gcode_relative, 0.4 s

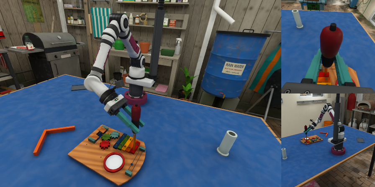R 436 180 159, 12 85 -51, 99 -14 0, 29. Camera 786 292 485, -85 -28 -46, -34 94 7

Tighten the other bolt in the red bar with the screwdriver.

G91 G1 X0.0 Y0.0 Z0.0 A0.0 B0.0 C0.0 S19.2
